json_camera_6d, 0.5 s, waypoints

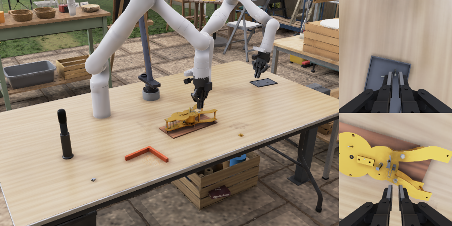R 149 -45 1820, 1 90 43, 64 -34 69, 11. L 553 -245 2358, -25 94 25, -59 -35 72, 10. Camera 876, -1 -90 -44
{"right": {"position": [0.149, -0.045, 1.820], "rotation": [-0.770, -0.272, 0.577, 0.638, -0.337, 0.692], "gripper": 0.011}, "left": {"position": [0.553, -0.245, 2.358], "rotation": [-0.764, -0.032, -0.644, -0.595, -0.351, 0.723], "gripper": 0.010}}

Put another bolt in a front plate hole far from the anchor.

{"right": {"position": [0.148, -0.066, 1.810], "rotation": [-0.770, -0.274, 0.577, 0.638, -0.337, 0.692], "gripper": 0.011}, "left": {"position": [0.544, -0.211, 2.367], "rotation": [-0.757, -0.027, -0.653, -0.605, -0.347, 0.717], "gripper": 0.010}}
